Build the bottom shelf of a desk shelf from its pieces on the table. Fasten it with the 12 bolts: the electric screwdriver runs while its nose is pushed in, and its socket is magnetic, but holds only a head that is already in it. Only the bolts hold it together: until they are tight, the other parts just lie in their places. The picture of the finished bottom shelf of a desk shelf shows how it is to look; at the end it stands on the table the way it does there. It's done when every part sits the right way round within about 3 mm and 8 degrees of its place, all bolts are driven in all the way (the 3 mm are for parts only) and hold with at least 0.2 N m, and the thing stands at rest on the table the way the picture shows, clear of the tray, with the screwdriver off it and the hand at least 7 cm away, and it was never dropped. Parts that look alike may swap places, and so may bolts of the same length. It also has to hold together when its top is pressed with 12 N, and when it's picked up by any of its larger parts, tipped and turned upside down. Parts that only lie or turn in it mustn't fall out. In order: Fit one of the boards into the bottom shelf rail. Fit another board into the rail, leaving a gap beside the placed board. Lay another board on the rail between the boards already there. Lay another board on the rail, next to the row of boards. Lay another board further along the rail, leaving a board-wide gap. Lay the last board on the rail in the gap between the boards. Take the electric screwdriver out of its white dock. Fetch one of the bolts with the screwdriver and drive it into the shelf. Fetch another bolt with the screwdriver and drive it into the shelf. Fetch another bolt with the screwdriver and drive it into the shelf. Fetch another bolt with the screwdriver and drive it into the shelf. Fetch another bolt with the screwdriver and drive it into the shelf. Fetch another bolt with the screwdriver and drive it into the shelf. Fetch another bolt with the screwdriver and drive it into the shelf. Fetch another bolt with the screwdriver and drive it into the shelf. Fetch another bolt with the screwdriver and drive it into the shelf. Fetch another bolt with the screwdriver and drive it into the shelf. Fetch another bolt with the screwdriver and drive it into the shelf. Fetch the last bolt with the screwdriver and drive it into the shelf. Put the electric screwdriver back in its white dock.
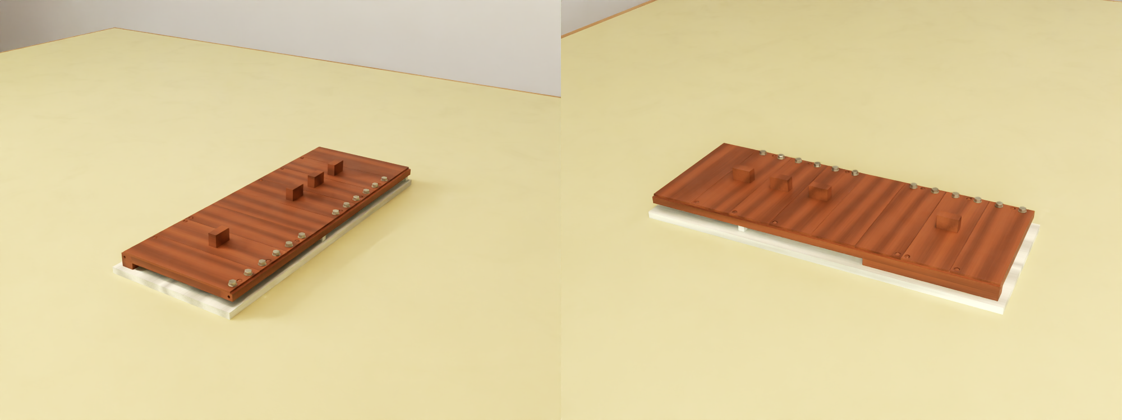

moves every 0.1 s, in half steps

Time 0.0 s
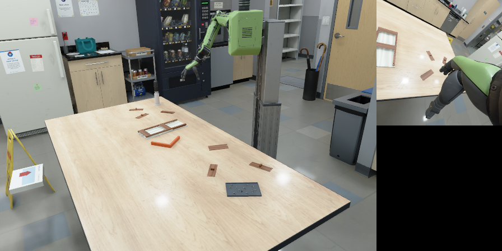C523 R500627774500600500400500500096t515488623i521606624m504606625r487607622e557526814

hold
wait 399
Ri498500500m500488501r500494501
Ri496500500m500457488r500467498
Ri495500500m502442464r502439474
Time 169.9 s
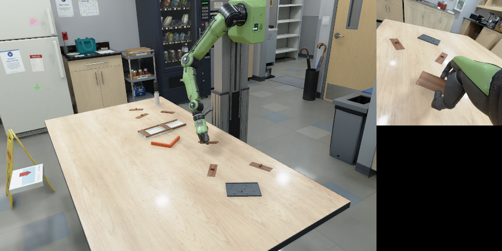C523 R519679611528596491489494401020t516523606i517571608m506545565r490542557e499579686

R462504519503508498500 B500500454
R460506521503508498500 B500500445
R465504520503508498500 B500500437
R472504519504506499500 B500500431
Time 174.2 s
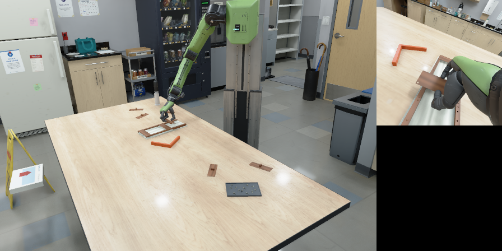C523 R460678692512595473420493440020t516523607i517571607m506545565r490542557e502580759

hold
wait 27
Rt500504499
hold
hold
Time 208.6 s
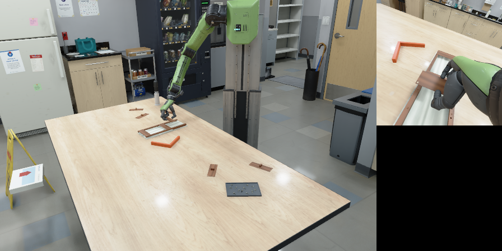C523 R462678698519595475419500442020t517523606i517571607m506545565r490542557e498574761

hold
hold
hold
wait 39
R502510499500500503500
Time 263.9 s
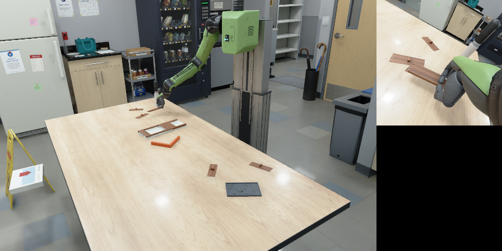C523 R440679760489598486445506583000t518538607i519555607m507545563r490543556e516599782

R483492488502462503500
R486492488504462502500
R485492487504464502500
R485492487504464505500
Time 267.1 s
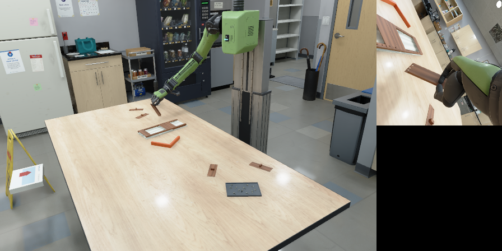C523 R431666740442581490462463415000t518538607i519555607m507545563r490543556e518591794

R512494499511476527500
R512494499511476527500
R512494499509478528500
R513494500509478528500
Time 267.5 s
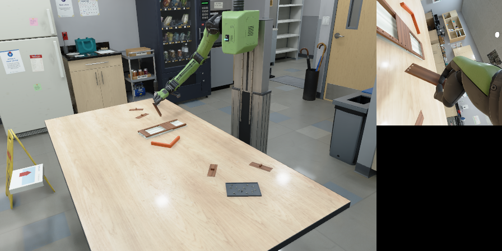C523 R433664740428567483488465407000t518538607i519555607m507545563r490543556e519592794

R514494502511480530500
R514496502512480531500
R515498503510482533500
R516498505510484533500
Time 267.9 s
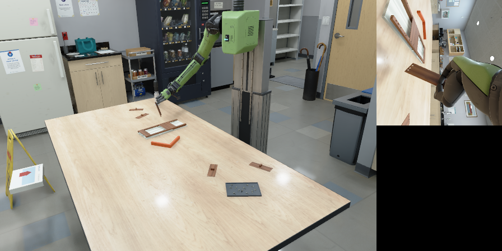C523 R435662740418553478507471405000t518538607i519555607m507545563r490543556e521593793

R518498506512486531500
R521498507512486531500
R522500508511488534500
R523502510511490534500
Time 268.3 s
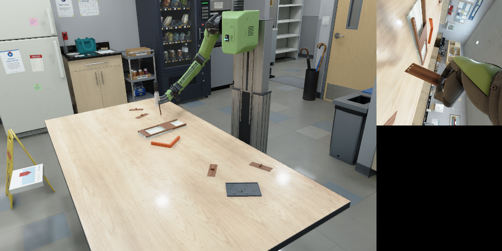C523 R439661741409531472524484404000t518538607i519555607m507545563r490543556e523594792

R523504510513492533500
R524506512514494535500
R527508512514494535500
R527510512515496532500
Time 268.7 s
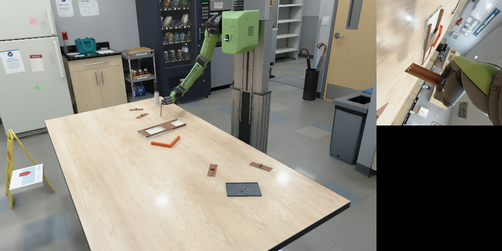C523 R444661744406511469531500405000t518538607i519555607m507545563r490543556e526597790

R523508510512498526500
R515506506508500517500
R507504502503500508500
hold
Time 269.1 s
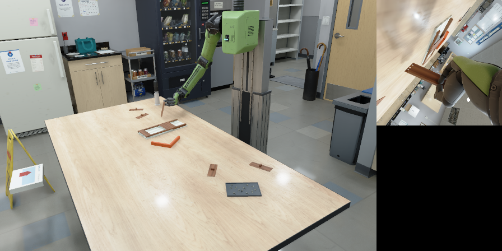C523 R448662745405500468531511406000t518538607i519555607m507545563r490543556e528598789

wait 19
Ri501494496
hold
hold
hold
hold
hold
hold
Rt500506497
hold
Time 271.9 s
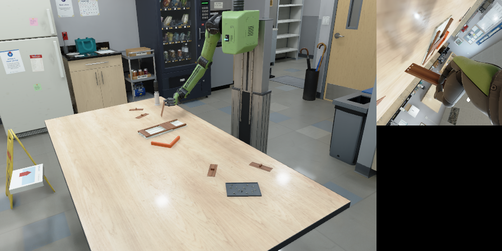C523 R447662745405500469531511406000t518538607i519555607m507545563r490543556e528598789

hold
Rt501506497
hold
hold
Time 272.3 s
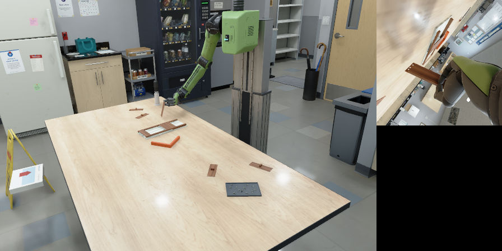C523 R447662745405500468531511406000t518538607i519555607m507545563r490543556e528598789

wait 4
R500502500
R500510500501504494500
R499516498503506490500
R500514497
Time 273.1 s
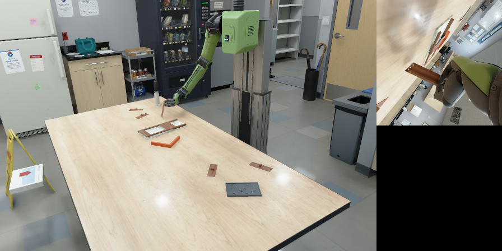C523 R447664745405504471530510405000t518538607i519555607m507545563r490543556e528599789

R502510499
R500506500500502500500
R500504500
R500502500
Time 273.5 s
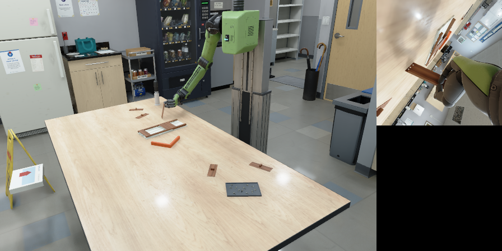C523 R447666745404505472528510405000t518538607i519555607m507545563r490543556e529600787

Rt500504498i501496498
Rt500501500i500499500
Rt500499500i500501500
Rt500497500i500503500
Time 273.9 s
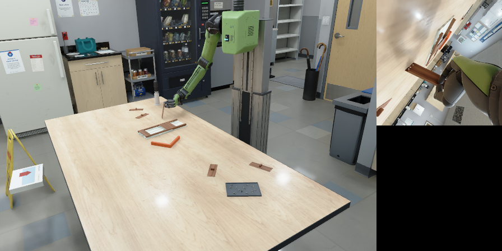C523 R447666745404505472528510405000t518538607i519555607m507545563r490543556e529600787

Rt500496500i499504500
Rt500496500i499504500m500499503r500499502
Rm500499507r500499505
Ri500502501m500498507r500499506
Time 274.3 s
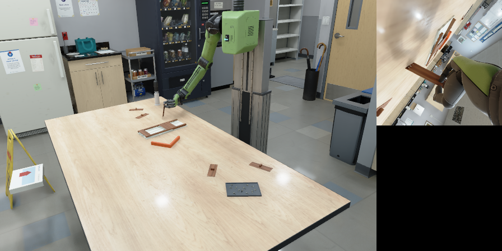C523 R447666745404505472528510405003t518533607i518560607m507544566r490542558e529600787

R506502501500500497500m500499507r500499506
R515510503502500493500m500500505r500499505
R525516506503502490500r500499504
R529518505503502490500
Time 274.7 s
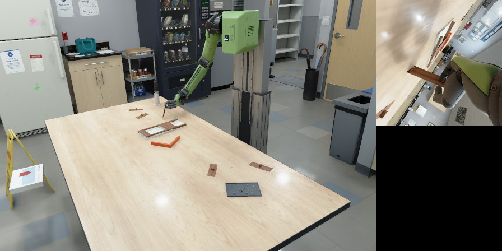C523 R450668746404509473528510405004t518533607i518561608m507543573r490541565e531599789

R528518506503502488500
R526520505505504484500
R525522503505506481500m499500501
R525522503506508478500
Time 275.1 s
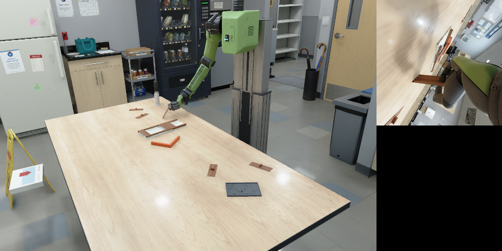C523 R456673747405520476526510404004t518533607i518561608m506543574r490540566e535598791

R524522504506508478500m500500501
R521522504505510481500
R518526504504510482500
R515526503504512482500
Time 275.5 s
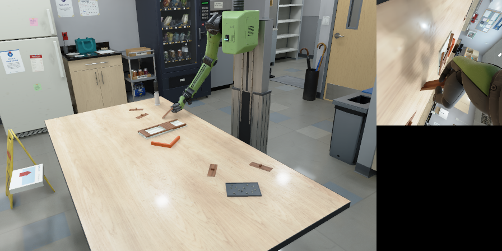C523 R460678748408535484521510403004t518533607i518561608m506543574r490540566e538597792

R514526502504512482500
R511524501503512485500
R508522501503510488500
R508522501504510489500
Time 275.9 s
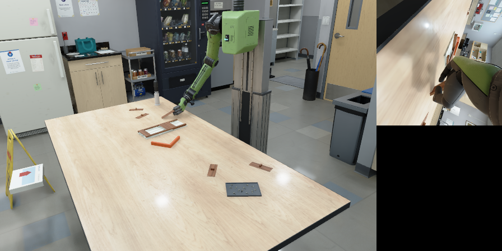C523 R463684749411545492514511402004t518533607i518561608m506543574r490540566e540598791

R511520501504508489500
R522510503501504492500
R533502507499500493500
R540496509501498494500
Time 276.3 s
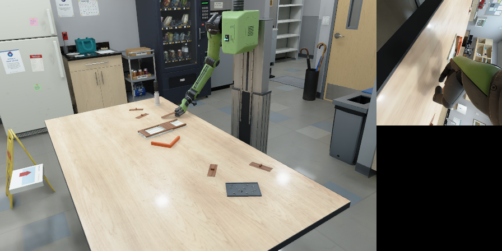C523 R467687750414551496511511401004t518533607i518561608m506543574r490540566e543598792

R537490509500496497500
R528476506499492498500
R514460505499488498500
R498444501497484500500
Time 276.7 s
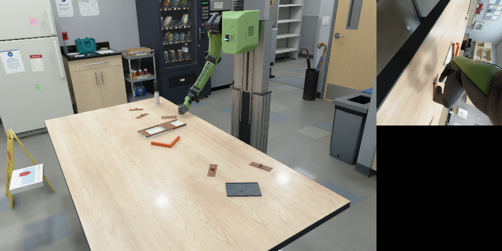C523 R473683751415553492516511402004t518533607i518561608m506543574r490540566e545593798

R492446499497484500500
R493468498
hold
hold
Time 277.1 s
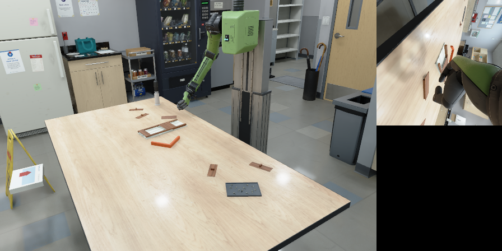C523 R472675751416553485523510403004t518533607i518561608m506543574r490540566e542587804

hold
hold
hold
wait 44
R500498500
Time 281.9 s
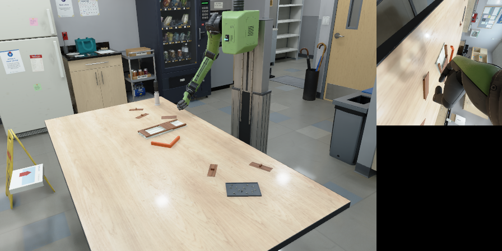C523 R472675751416553485523510403004t518533607i518561608m506543574r490540566e542587803

R500486500e500486500
R500468500e500468500
R500452500e500452500
R503446500e500446500
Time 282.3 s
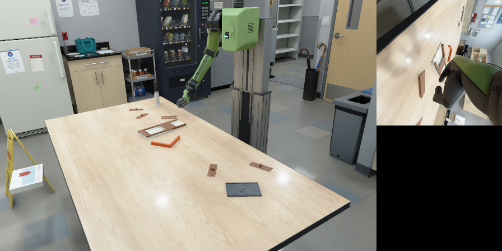C523 R472670751416553485523510403004t518533607i518561608m506543574r490540566e542581804

R501448502e502446499
R500456500e502456496
R500470500
hold
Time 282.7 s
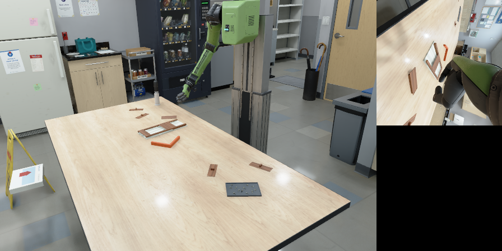C523 R472660751416553485523510403004t518533607i518561608m506543574r490540566e542572803

hold
hold
hold
hold
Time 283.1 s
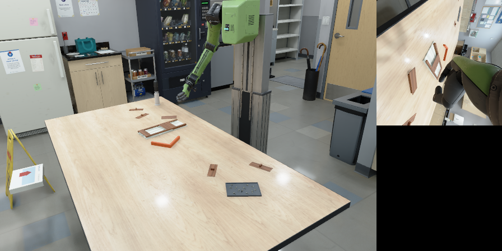C523 R472660751416553485523510403004t518533607i518561608m506543574r490540566e542572803

hold
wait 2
R499500498 B500500503
R499498496 B500500509
R499494488501498502500 B500500518
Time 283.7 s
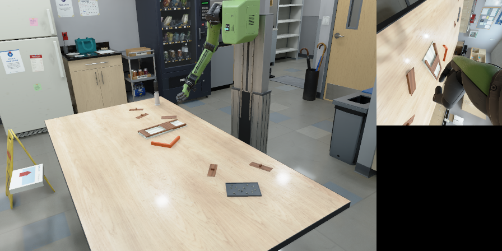C523 R471660748416552484525510404004t518533607i518561608m506543574r490540566e541572803

R498490481 B500500527
R497486477500498503500 B500500535
R497486477500498503500 B500500542
R498488478501498504500 B500500549
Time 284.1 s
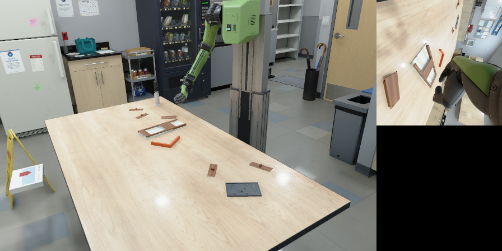C523 R469658734418551475534510407004t518533607i518561608m506543574r490540566e534572799

R500488480500498503500 B500500556
R501488482500498503500 B500500561
R501488484500498503500 B500500567
R502490486500498503500 B500500572
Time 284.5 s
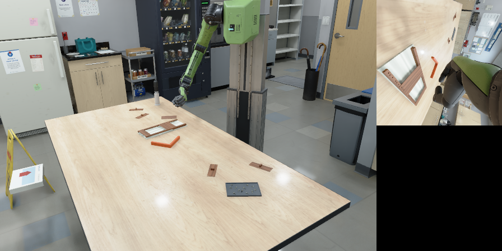C523 R469655707424549458554511416004t518533607i518561608m506543574r490540566e521572788

R502492486 B500500577
R503492488498498501500 B500500580
R504492489 B500500582
R504494492 B500500584
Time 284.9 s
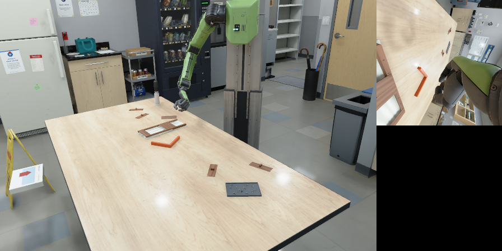C523 R476653678436548440572511432004t518533607i518561608m506543574r490540566e507572772

R504496495 B500500586
R502498496500498503500 B500500587
R503498498 B500500586
R502498499500500500500 B500500585
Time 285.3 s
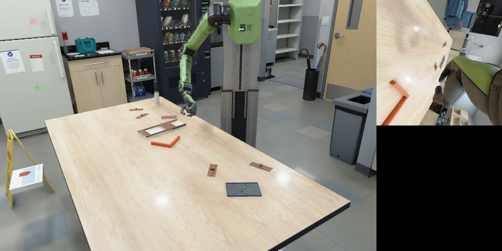C523 R491653652453547425587512452004t518533607i518561608m506543574r490540566e497572751

R501500502 B500500583
R497502502 B500500581
R495504504 B500500577
R495504504 B500500573
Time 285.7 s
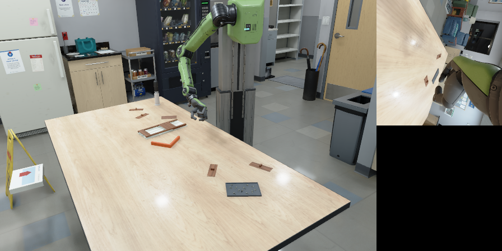C523 R508653633471547417596512474004t518533607i518561608m506543574r490540566e492572730

R495506506502502499500 B500500567
R492508506 B500500562
R491508507502502499500 B500500556
R488508507 B500500549
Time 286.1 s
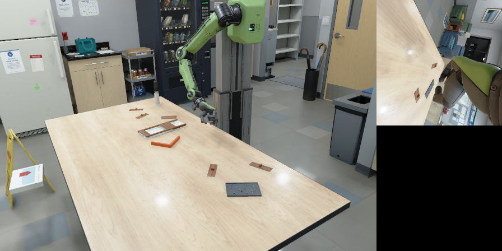C523 R523655622486549414599511490004t518533607i518561608m506543574r490540566e491573712

R486508508503502500500 B500500542
R483510508504502499500 B500500535
R483510508 B500500527
R482512509502502499500 B500500518
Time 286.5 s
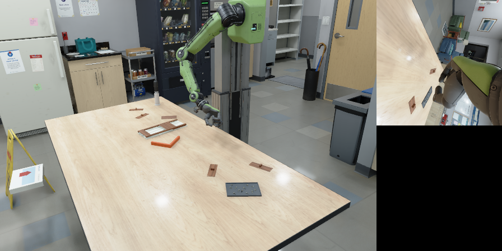C523 R529657618493550414599511499004t518533607i518561608m506543574r490540566e492572702

R480514510502502499500 B500500510
R480512510504502499500 B498500503
R482510509504502499500 B490500500
R486508508 B479500499
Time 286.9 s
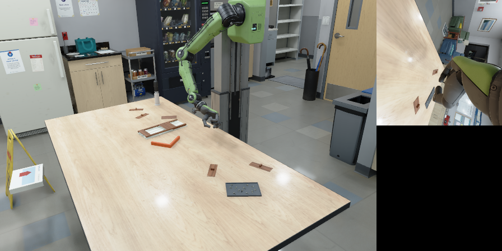C523 R526660620493553415599510498004t518533607i518561608m506543574r490540566e492572702

R491504507 B466500500
B455500500
R498498507 B447500500
B440500500
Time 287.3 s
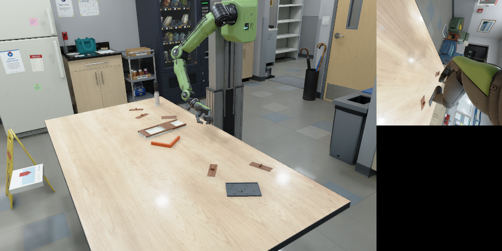C523 R515660639493552415599510498004t518533607i518561608m506543574r490540566e484572717

B435500500
B432500500
R500500500 B433500500
B436500500
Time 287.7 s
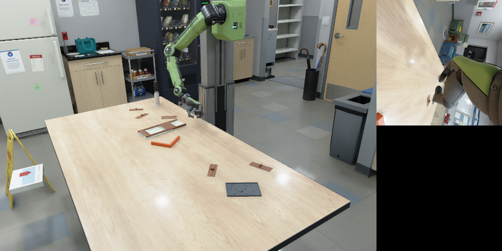C523 R502660664493552415599510498004t518533607i518561608m506543574r490540566e471572742

B440500500
B447500500
B456500500
B466500500
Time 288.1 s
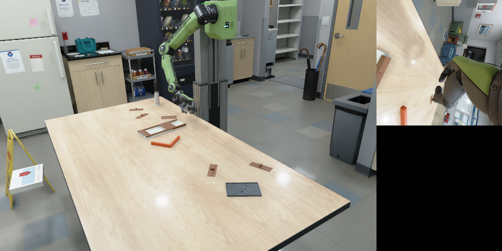C523 R492660683493552415599510498004t518533607i518561608m506543574r490540566e461572762

B478500500
B490500500
hold
hold
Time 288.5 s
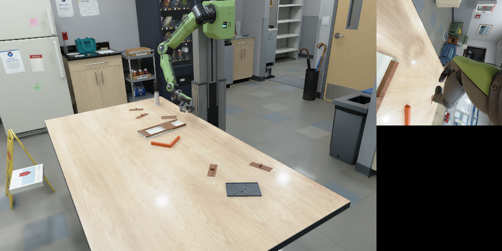C523 R491660686493552415599510498004t518533607i518561608m506543574r490540566e458572768

hold
hold
hold
hold
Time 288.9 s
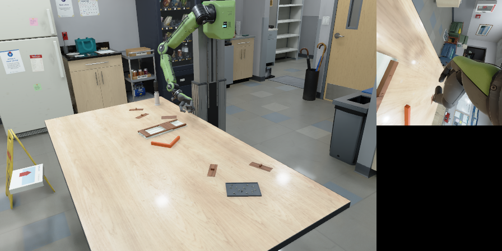C523 R491660686493552415599510498004t518533607i518561608m506543574r490540566e458572767

hold
hold
hold
hold
